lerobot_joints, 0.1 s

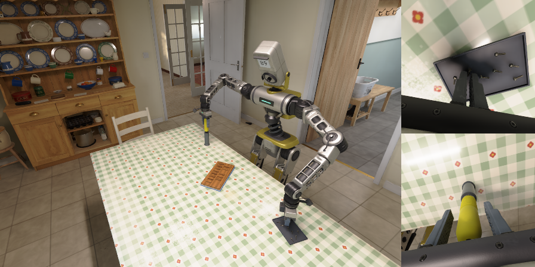R joints 43 99 -59 121 -92 74 27, 298 -421 188, 0 0 -100, -3 -100 0, 56. L joints 77 64 -118 75 -85 50 142, 410 464 19, 0 0 -100, 74 67 0, 7. Torso joints 458. Base. Camera 1137 885 936, -46 -76 -47, -84 54 -5
{"right_j1.pos": 43.2, "right_j2.pos": 98.7, "right_j3.pos": -58.8, "right_j4.pos": 121.4, "right_j5.pos": -92.3, "right_j6.pos": 73.6, "right_j7.pos": 27.0, "right_grip.pos": 51, "left_j1.pos": 77.2, "left_j2.pos": 64.4, "left_j3.pos": -118.1, "left_j4.pos": 75.3, "left_j5.pos": -85.0, "left_j6.pos": 50.3, "left_j7.pos": 142.2, "left_grip.pos": 6, "t1.pos": 457.6, "forward.pos": 0.0, "left.pos": 0.0, "turn_left.pos": 0.0}

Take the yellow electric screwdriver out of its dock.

{"right_j1.pos": 43.0, "right_j2.pos": 98.7, "right_j3.pos": -59.1, "right_j4.pos": 121.5, "right_j5.pos": -92.7, "right_j6.pos": 73.2, "right_j7.pos": 27.1, "right_grip.pos": 51, "left_j1.pos": 77.0, "left_j2.pos": 64.2, "left_j3.pos": -118.1, "left_j4.pos": 75.0, "left_j5.pos": -84.8, "left_j6.pos": 50.1, "left_j7.pos": 142.1, "left_grip.pos": 8, "t1.pos": 457.6, "forward.pos": -0.1, "left.pos": 0.0, "turn_left.pos": 0.0}
